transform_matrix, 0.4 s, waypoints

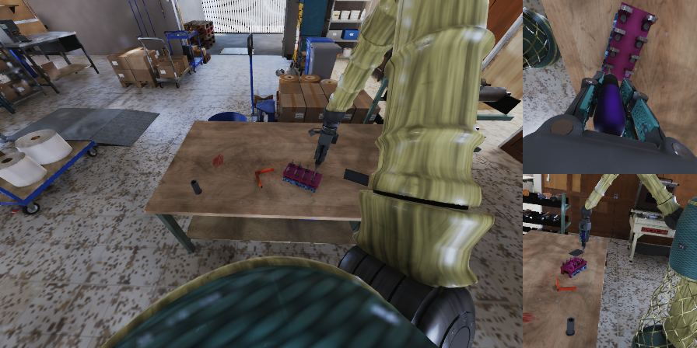R 589 -616 1034, 0 0 -100, 57 -82 0, 29. Base. Head -27 47. Camera 122 -38 1619, 61 -31 -73, -45 -89 0
matrix: 0.819 0.574 -0.005 0.589 0.574 -0.819 -0.001 -0.616 -0.004 -0.002 -1.000 1.034; gripper: 0.029
base: 0.000 0.000 0.000
head: -0.471 0.819

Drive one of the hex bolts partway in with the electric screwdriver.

matrix: 0.815 0.579 -0.005 0.583 0.579 -0.815 -0.001 -0.615 -0.005 -0.002 -1.000 1.038; gripper: 0.015
